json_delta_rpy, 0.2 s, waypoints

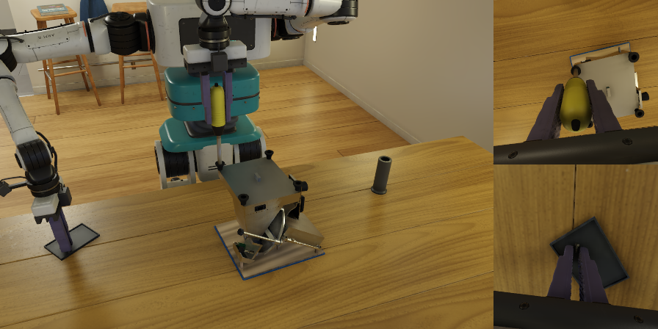R 343 -461 17, 4 5 -100, -100 8 -4, 10. L 371 -61 332, 1 0 -100, -1 100 0, 34. Base. Camera 1229 -258 753, -81 25 -53, 30 96 0

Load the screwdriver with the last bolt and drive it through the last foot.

{"right": {"position": {"x": 1.0, "y": -0.2, "z": -1.3}, "rotation": {"roll": -2.4, "pitch": 2.5, "yaw": -0.1}}, "left": {"position": {"x": 0.6, "y": -0.8, "z": -5.1}, "rotation": {"roll": -0.1, "pitch": 0.8, "yaw": 0.2}, "grip": 0.19}, "base": {"forward": -0.1, "left": 0.0, "turn_left": 0.0}}
